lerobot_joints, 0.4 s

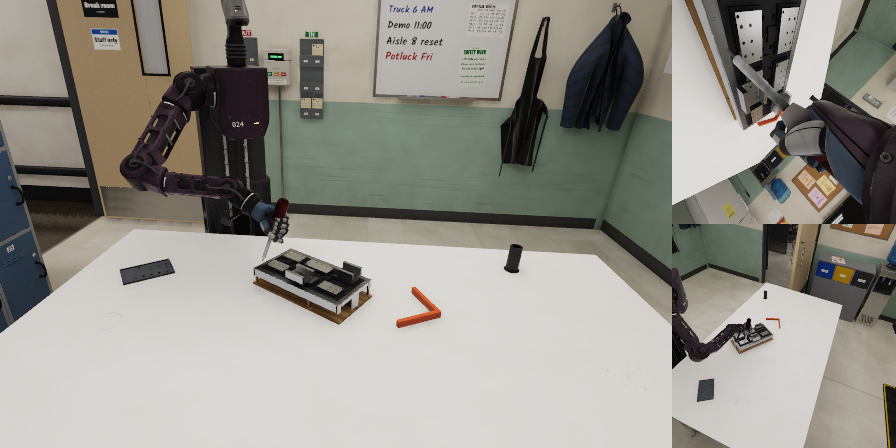R joints 38 40 -67 105 25 -31 -70, 535 -38 193, 94 8 -32, -21 89 -41, 0, tips 31 55 86, 16 28 62, 5 27 62, -7 23 59, -17 23 58. Torso joints 774. Base. Camera 1461 -366 671, -81 43 -41, 46 89 2
{"j1.pos": 38.4, "j2.pos": 39.7, "j3.pos": -66.7, "j4.pos": 105.4, "j5.pos": 25.0, "j6.pos": -31.1, "j7.pos": -69.5, "grip.pos": 0, "thumb_x.pos": 30.6, "thumb_y.pos": 54.9, "thumb_z.pos": 85.5, "index_x.pos": 16.1, "index_y.pos": 28.1, "index_z.pos": 62.4, "middle_x.pos": 5.2, "middle_y.pos": 26.7, "middle_z.pos": 62.0, "ring_x.pos": -6.9, "ring_y.pos": 23.0, "ring_z.pos": 59.3, "little_x.pos": -17.5, "little_y.pos": 22.7, "little_z.pos": 58.3, "t1.pos": 774.3, "forward.pos": 0.0, "left.pos": 0.0, "turn_left.pos": 0.0}

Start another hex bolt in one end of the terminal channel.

{"j1.pos": 48.3, "j2.pos": 32.4, "j3.pos": -75.6, "j4.pos": 93.9, "j5.pos": 34.6, "j6.pos": -19.8, "j7.pos": -77.1, "grip.pos": 0, "thumb_x.pos": 28.4, "thumb_y.pos": 58.2, "thumb_z.pos": 83.8, "index_x.pos": 18.0, "index_y.pos": 38.1, "index_z.pos": 45.4, "middle_x.pos": 5.0, "middle_y.pos": 36.8, "middle_z.pos": 46.7, "ring_x.pos": -8.4, "ring_y.pos": 34.8, "ring_z.pos": 42.7, "little_x.pos": -18.5, "little_y.pos": 34.7, "little_z.pos": 38.2, "t1.pos": 774.4, "forward.pos": 0.0, "left.pos": 0.0, "turn_left.pos": 0.0}
